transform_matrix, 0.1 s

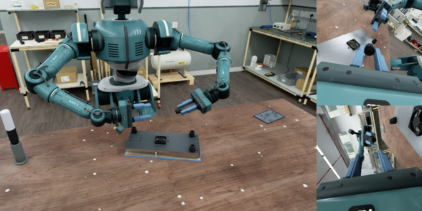R 451 27 170, 1 100 0, 0 0 -100, 44. L 454 181 157, 2 -95 -32, -95 -12 30, 26. Base. Camera 1296 -184 656, -85 26 -47, 29 96 1
right matrix: 1.000 -0.001 0.007 0.451 -0.007 -0.003 1.000 0.027 -0.001 -1.000 -0.003 0.170; gripper: 0.044
left matrix: 0.321 -0.947 0.020 0.454 -0.295 -0.120 -0.948 0.181 0.900 0.299 -0.318 0.157; gripper: 0.026
base: 0.000 0.000 0.000

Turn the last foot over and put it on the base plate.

right matrix: 1.000 0.001 0.006 0.451 -0.006 -0.002 1.000 0.027 0.001 -1.000 -0.002 0.170
left matrix: 0.150 -0.988 0.023 0.451 -0.142 -0.044 -0.989 0.130 0.978 0.145 -0.147 0.164; gripper: 0.000
